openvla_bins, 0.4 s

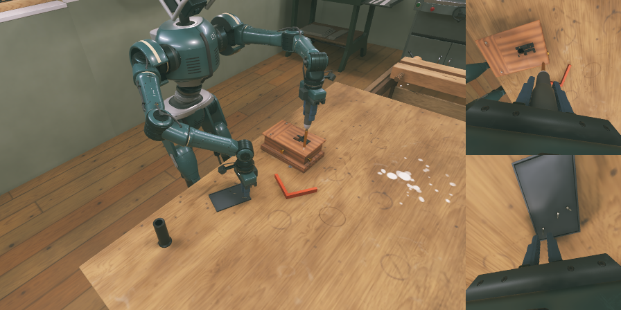R 50 144 1168, 4 77 64, -37 -58 72, 15. L 288 -153 1129, 4 76 65, 28 61 -74, 35. Base. Camera 905, -5 -76 -65

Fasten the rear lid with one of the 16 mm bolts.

128 128 128 128 128 128 35 128 132 133 128 128 128 1 128 128 128
